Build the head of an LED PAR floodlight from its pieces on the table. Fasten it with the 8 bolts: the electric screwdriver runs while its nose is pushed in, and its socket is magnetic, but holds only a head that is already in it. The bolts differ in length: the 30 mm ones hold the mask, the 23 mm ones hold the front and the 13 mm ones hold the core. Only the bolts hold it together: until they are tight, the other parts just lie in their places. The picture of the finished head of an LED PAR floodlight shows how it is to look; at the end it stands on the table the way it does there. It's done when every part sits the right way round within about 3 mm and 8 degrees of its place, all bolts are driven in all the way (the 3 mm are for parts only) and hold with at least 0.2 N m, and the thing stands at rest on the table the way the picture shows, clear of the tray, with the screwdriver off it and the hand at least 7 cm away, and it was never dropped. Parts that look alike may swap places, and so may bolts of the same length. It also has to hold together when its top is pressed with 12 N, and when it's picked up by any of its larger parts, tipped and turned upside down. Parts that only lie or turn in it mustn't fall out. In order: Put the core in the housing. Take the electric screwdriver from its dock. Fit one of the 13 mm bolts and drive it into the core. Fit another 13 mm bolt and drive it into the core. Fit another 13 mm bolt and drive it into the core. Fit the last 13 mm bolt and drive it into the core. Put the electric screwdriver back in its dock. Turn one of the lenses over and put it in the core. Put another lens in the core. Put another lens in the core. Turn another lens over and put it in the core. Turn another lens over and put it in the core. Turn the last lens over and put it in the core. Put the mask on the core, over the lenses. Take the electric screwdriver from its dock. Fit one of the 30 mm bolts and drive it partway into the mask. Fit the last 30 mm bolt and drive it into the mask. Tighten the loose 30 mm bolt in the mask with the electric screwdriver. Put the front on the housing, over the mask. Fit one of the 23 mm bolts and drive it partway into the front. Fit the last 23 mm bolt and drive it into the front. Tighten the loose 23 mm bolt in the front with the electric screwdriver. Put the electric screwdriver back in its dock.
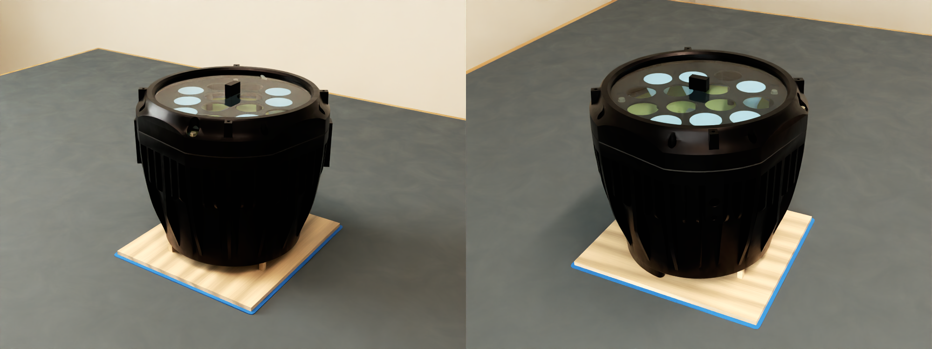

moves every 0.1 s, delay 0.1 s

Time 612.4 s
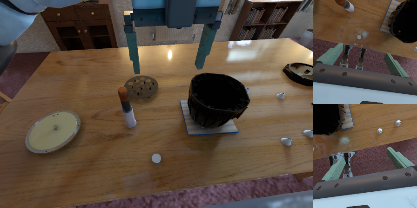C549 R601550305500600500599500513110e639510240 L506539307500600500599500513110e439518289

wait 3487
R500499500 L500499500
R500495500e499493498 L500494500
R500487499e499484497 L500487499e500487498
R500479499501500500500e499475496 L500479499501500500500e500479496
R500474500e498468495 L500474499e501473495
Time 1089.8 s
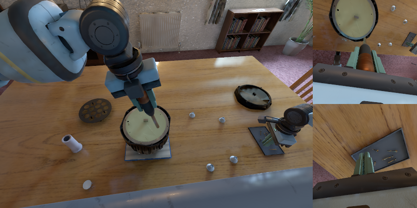C549 R626650319500600494526506596002e642553259 L495574313529596504595470512030e407540293

R462479499487530500500 L519492517503500482500
R459480499486531500500 L512495511502500487500
R459479501486531500500e490499522 L506496507501499491500
R460479501486532500500 L503498503
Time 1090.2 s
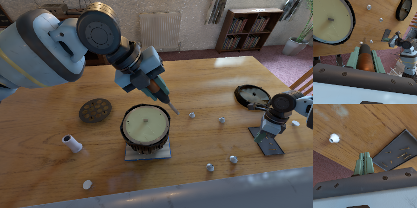C549 R610641318494597476563522574002e639554266 L504571320554584507583445510030e405547292

R461479501486532500500
R461478500487532501500
R459478500487533501500 L500499500
R458479501486533500500
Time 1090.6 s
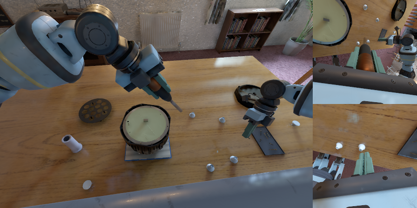C549 R593631319479591464589533530002e635553273 L505570321557582508581442511030e404548292

R458479502486532500500e494496510
R458479502486532500500
R458479503486532500500
R459481504486532501500
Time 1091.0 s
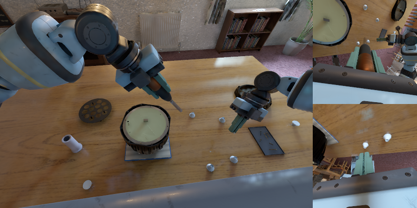C549 R574621319460583461591533477002e633552277 L505570321557582508581442511030e404548292

R460480506487532501500
R459479506487532500500
R458478506487533500500e499493503
R458478506487533500500
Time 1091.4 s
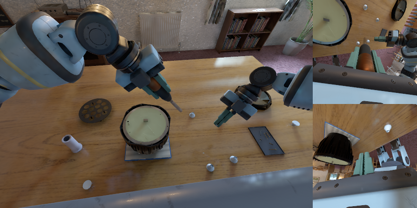C549 R556612321442575468569524431002e632552279 L505570321557582508581443511030e404548292

R459478506487531501500
R462479505489527501500
R467483503491522500500
R474488502493516500500
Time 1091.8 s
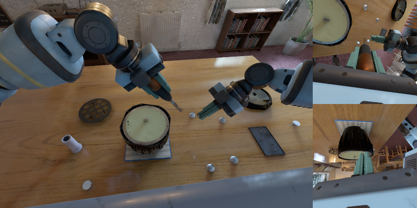C549 R538602323431571484530508405002e631548281 L505569321557582508581443510030e404548292

R481493501495511500500
R488497500498506500500
R494499500
R498500500
